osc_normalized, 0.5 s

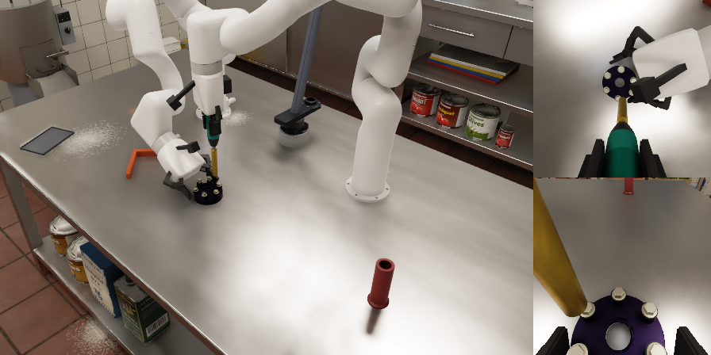R 399 3 27, -6 85 -52, 100 7 0, 89. L 365 23 225, -1 1 -100, -34 -94 0, 32. Camera 1080 886 861, -59 -55 -59, -68 73 0

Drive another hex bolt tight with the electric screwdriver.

[0.053, -0.018, 0.014, 0.007, 0.002, 0.561, -1.00, 0.007, -0.074, -0.014, 0.011, 0.019, -0.001, 1.00]
